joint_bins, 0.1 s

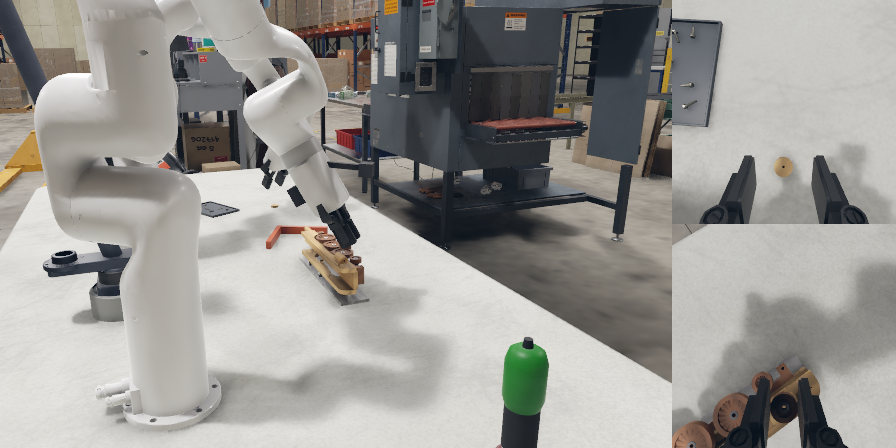R joints 53 -3 -7 141 -43 46 114, 400 -96 889, 40 -29 -87, -58 -81 0, 22. L joints -16 16 -8 125 -37 50 123, 445 595 846, -25 42 -87, 87 50 -1, 45. Camera 37 -1019 1201, 34 90 -29, 94 -35 -1

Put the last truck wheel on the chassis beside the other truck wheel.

128 128 128 128 128 128 128 49 128 130 127 127 127 128 130 129
